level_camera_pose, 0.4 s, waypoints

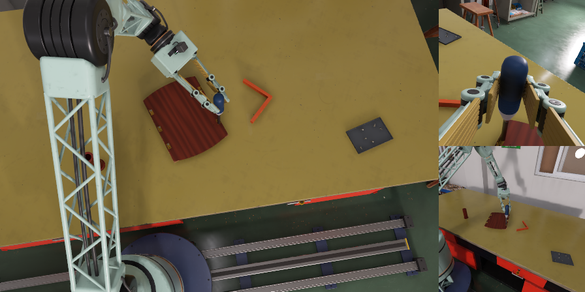R -13 1037 474, 67 46 -59, -66 0 -75, 35. Base. Camera 1235, -1 95 30, 100 1 0
R497759369567546441434500425035 B500500500

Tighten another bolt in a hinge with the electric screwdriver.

R497760369567546441434500425026
